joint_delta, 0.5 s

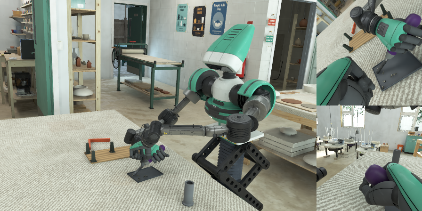R joints 45 15 -38 66 101 -96 -55, 409 -1 47, -62 29 -73, -2 93 37, 0, tips 36 62 103, 20 35 71, 6 36 68, -9 32 63, -22 31 60. L joints 85 34 -84 72 108 -59 -52, 579 78 96, 0 1 -100, -15 99 1, 0, tips 21 -44 81, 17 -47 124, 6 -43 74, -10 -40 66, -22 -39 60. Torso joints 228. Base. Camera 1116 1162 686, -47 -85 -25, -88 47 5

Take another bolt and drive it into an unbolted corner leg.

R439490559505555542461500t498503499i502510483m501509488r499511491l500511489 Lt500500500i500498501m500500500r500500500 B500500500
